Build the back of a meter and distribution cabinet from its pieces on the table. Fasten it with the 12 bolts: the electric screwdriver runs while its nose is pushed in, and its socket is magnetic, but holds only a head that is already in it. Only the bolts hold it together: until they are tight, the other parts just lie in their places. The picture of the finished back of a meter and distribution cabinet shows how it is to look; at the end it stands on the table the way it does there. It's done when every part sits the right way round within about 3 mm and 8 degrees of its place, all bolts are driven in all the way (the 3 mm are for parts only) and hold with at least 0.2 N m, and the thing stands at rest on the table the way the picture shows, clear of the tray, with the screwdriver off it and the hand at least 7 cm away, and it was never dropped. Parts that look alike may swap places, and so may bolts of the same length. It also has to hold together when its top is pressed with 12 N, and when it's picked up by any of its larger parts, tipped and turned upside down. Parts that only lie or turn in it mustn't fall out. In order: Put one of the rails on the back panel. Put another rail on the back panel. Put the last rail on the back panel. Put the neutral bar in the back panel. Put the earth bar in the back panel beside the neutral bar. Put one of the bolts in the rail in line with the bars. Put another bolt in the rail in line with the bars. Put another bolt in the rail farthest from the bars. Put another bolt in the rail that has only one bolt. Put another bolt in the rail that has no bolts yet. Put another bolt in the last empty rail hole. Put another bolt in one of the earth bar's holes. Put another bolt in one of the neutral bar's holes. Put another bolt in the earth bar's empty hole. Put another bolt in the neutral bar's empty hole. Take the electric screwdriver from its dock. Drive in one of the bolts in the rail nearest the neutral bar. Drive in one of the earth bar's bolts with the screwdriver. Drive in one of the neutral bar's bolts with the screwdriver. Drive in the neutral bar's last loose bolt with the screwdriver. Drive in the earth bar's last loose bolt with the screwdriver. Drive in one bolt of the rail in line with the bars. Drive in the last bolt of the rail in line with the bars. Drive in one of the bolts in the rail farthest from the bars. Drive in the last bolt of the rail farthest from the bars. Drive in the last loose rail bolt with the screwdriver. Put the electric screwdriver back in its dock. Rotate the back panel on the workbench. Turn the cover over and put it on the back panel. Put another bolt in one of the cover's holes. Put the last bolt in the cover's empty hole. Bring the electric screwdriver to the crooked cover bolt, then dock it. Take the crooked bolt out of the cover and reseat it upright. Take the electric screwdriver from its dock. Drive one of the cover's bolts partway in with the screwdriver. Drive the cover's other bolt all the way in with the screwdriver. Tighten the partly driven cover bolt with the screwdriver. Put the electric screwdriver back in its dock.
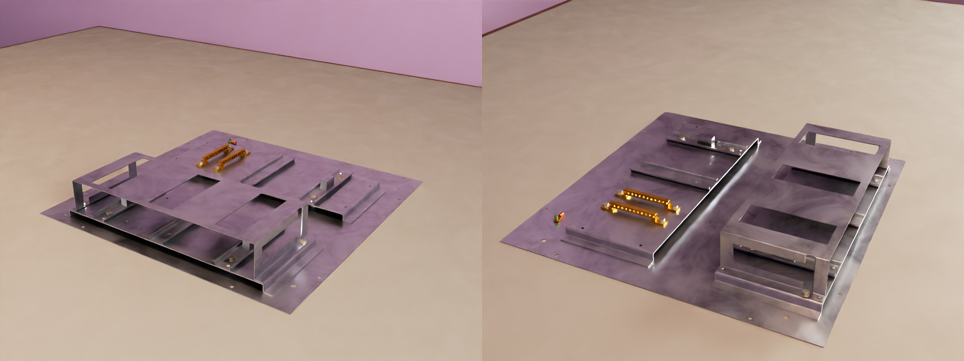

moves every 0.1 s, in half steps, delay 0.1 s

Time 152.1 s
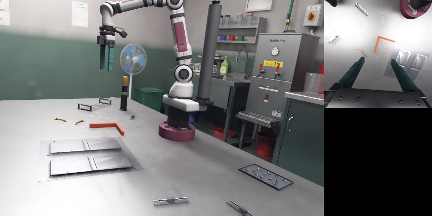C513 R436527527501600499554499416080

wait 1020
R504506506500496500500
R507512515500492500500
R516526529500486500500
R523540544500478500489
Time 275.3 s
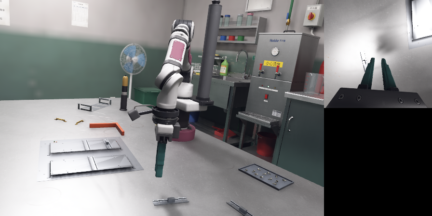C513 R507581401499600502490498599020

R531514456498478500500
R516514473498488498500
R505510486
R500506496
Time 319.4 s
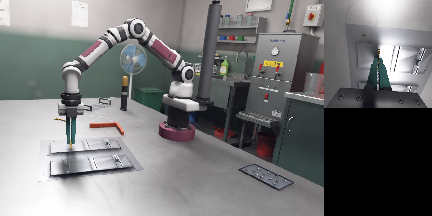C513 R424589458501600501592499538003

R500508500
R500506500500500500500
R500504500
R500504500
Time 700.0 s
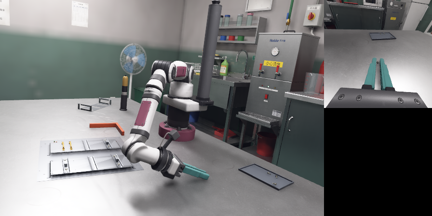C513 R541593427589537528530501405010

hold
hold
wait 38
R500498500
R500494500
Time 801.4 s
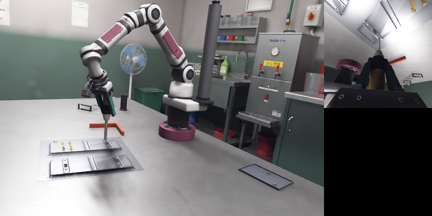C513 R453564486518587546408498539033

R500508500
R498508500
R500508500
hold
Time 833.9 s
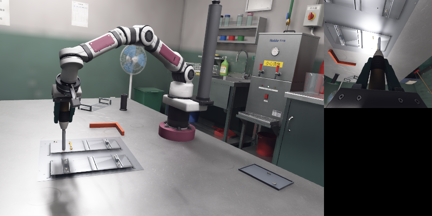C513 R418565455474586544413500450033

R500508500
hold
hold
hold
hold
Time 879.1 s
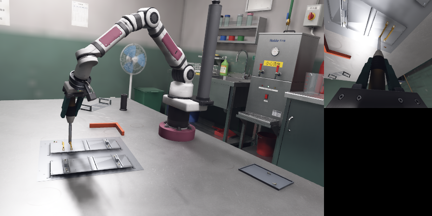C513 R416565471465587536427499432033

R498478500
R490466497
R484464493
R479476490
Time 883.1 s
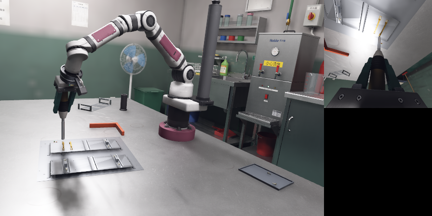C513 R410561469468587536425500434033

R500506500
R500504500
R500504500
R502506500
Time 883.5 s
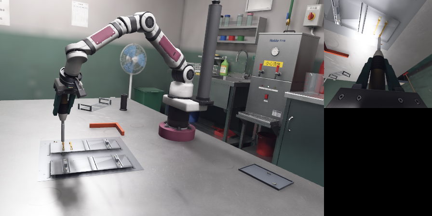C513 R410563469468587537424499435033

R502508500
R500510500
hold
R500508500
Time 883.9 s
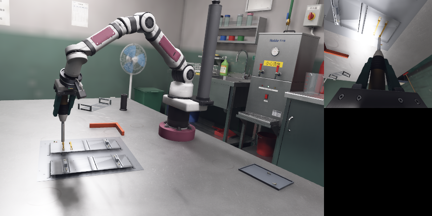C513 R410564469468587537424500435033

R500508500
R500508500
hold
hold
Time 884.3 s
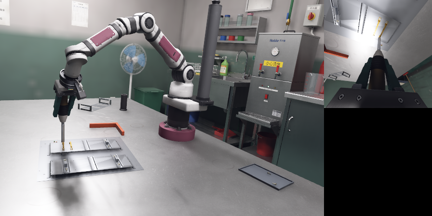C513 R410564469468587537424500435033

R500506500
hold
R500508500
hold
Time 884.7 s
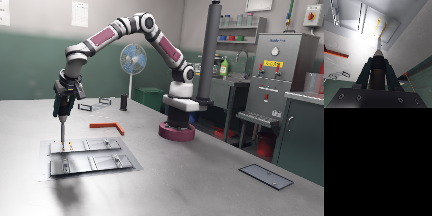C513 R410565469468587537424500435033

hold
hold
hold
hold
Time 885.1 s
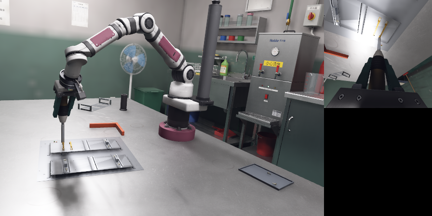C513 R410565469468587537424500435033

hold
R500508502
hold
hold
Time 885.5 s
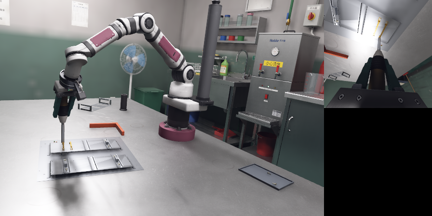C513 R410565469468587537424499435033

hold
hold
hold
R500508500
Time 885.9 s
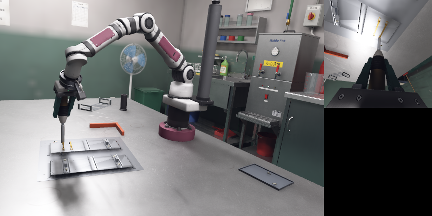C513 R410565469468587537424499435033

hold
hold
hold
hold
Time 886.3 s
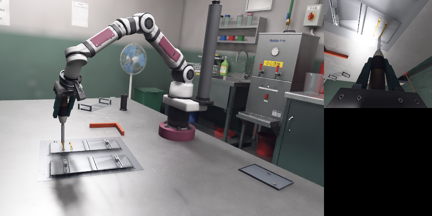C513 R410565469468587537424500435033

hold
hold
hold
R500508500
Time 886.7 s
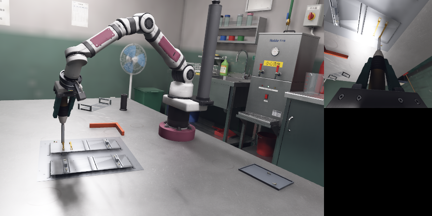C513 R410565469468587537424500435033

hold
hold
hold
hold
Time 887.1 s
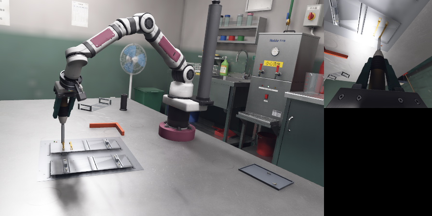C513 R410566469468587537425500434033

hold
R500508500
hold
hold
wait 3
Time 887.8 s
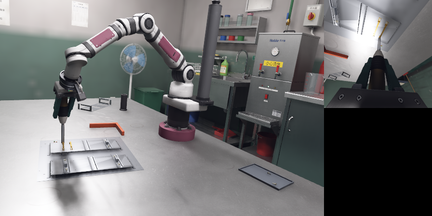C513 R410566469468587537424500435033

hold
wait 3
R500502502
R500498502
R502488500
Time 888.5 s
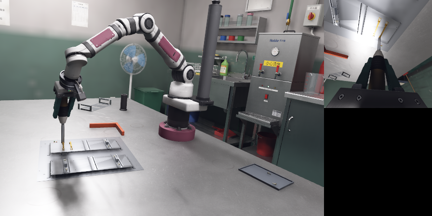C513 R410565469468587537424500435033

R502476496
R507462486
R512456473
R519458455
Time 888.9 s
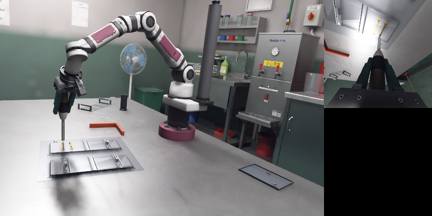C513 R411561468468587537424499435033

R527466440
R529476430
R532486424
R534502424
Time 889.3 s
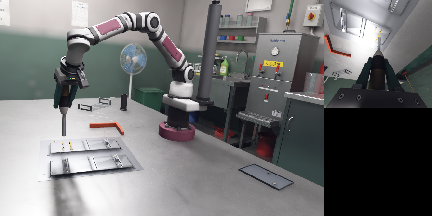C513 R416553456468587537424500435033

R534512426500500502500
R529520432
R522526443
R515526461
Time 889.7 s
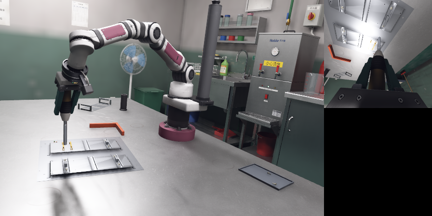C513 R424555440467587537424499435033

R510520477
R503512490
R500506496
hold
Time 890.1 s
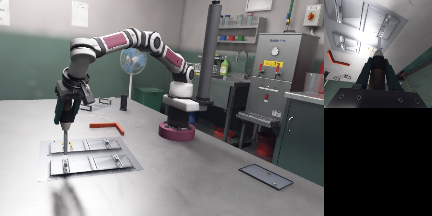C513 R426560434467587537424499435033

hold
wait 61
R500502500500496500500
R500508500500492500500
R500512498500492500500
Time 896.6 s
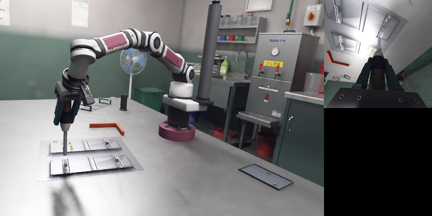C513 R426560434467587537425499434033

R502512498500492500500
R502510498
R500506500
R500504500
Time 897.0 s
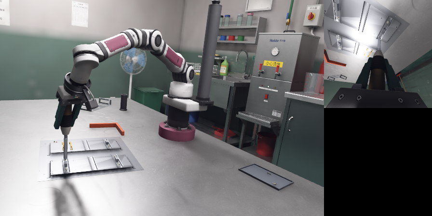C513 R426563434465587535428499430033

R500502500
R500506500
R500510500
R500510500
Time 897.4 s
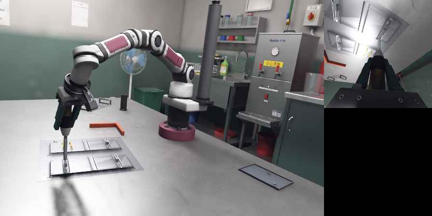C513 R426564434465587535428499430033

R500508500
R500508500
R500508500
hold
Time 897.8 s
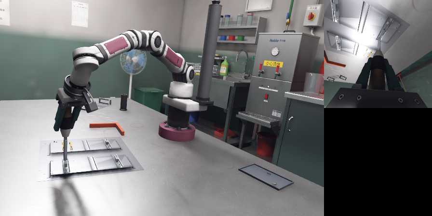C513 R426564433465587535428499430033

R500508500
hold
hold
hold
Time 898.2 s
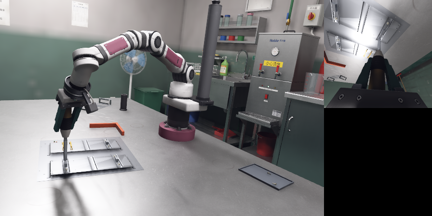C513 R426565433465587535428499430033

R500508502
hold
hold
hold
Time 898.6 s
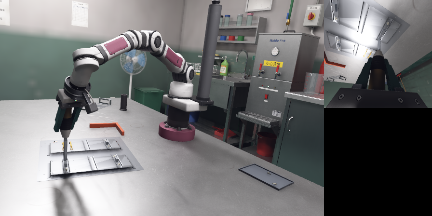C513 R426565434465587535429499430033

hold
R500508500
hold
hold
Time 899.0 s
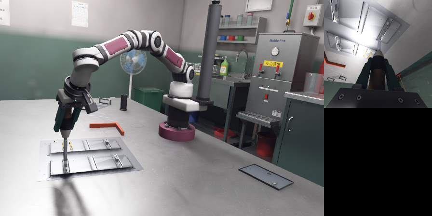C513 R426565434465587535428499430033

hold
hold
hold
R500508500
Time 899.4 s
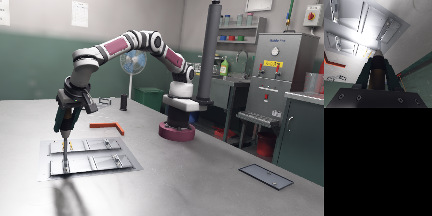C513 R426565433465587535428499430033

hold
hold
hold
R500508502
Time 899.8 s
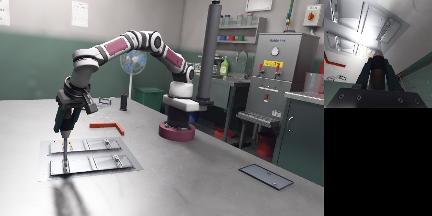C513 R426565433465587535428499430033

hold
R500508500
hold
hold
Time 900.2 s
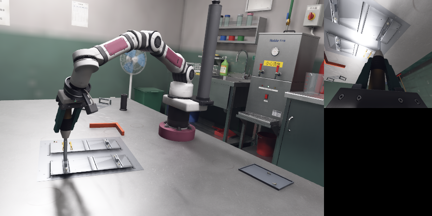C513 R426566433465587535428499430033

hold
hold
R500508502
hold
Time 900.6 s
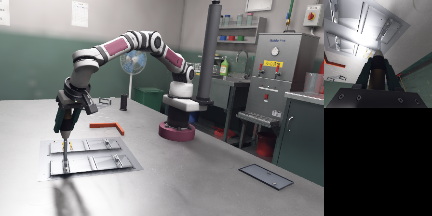C513 R426566433465587535429499430033

R500508500
hold
hold
hold
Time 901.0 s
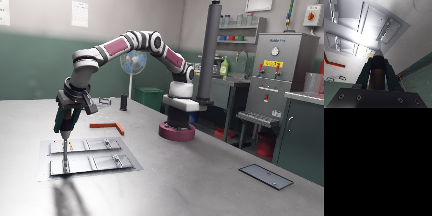C513 R426566433465587535429499430033

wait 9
R500502500
R500496500
R500486500498498500500
R500474498
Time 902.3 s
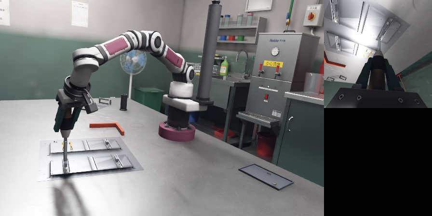C513 R426565433465587535429499430033

R505462488500494500500
R510464477500488500500
R513472463500482500500
R516482453500478500500
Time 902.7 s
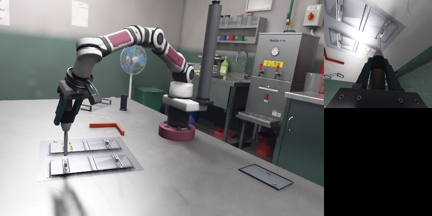C513 R427558430462587532434499425033

R518496453500476500500
R517506457500478500500
R512510467500484500500
R507512480498490500500
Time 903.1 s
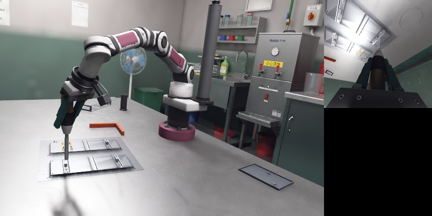C513 R431558420458587526447499415033

R503510490
hold
R500500500
hold
hold
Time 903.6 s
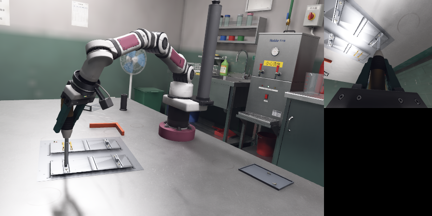C513 R431560418457587524449498414033

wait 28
R500500500500498500500
R500504500500494500500
R502508500500492500500
R502510498500490500500
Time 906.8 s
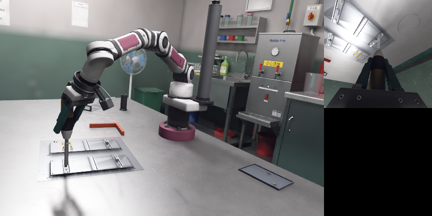C513 R431561418456587523452498412033

R500512498500490500500
R500508498500494500500
R500504500
R500504500
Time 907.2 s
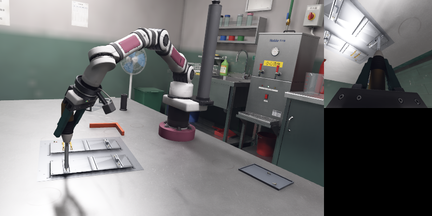C513 R431563418455587520457498410033

R500504500
R502506500
R500508500
R500506500
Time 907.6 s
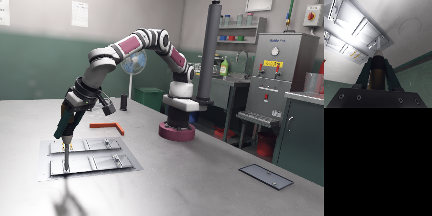C513 R431564418455587520457498410033

R500506500
R500508500
hold
hold
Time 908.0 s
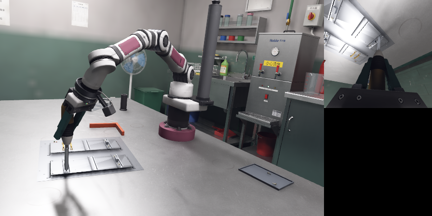C513 R431565418455587520457499410033

R500508502
hold
hold
R500506500
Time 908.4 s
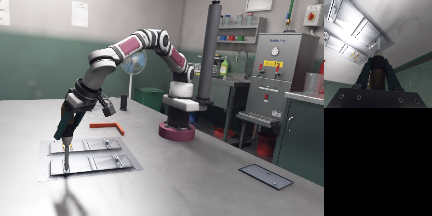C513 R431565418455587520457498410033

hold
hold
R500508500
hold
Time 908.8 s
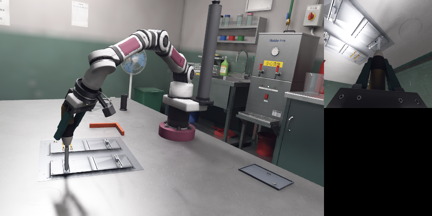C513 R431565418455587520457498410033

hold
hold
hold
R500508502
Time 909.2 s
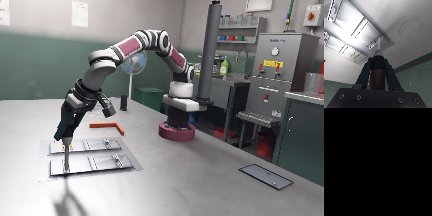C513 R431565418455587520457499410033

hold
hold
hold
hold
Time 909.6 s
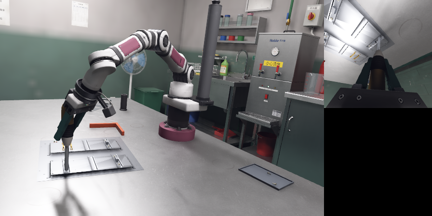C513 R431565418455587520457498410033

hold
R500508500
hold
hold
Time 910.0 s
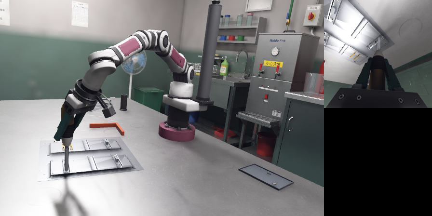C513 R431566418455587520457498410033

hold
hold
hold
R500508502
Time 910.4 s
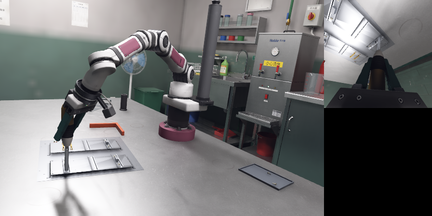C513 R431566418455587520457499410033

hold
hold
hold
R500508500
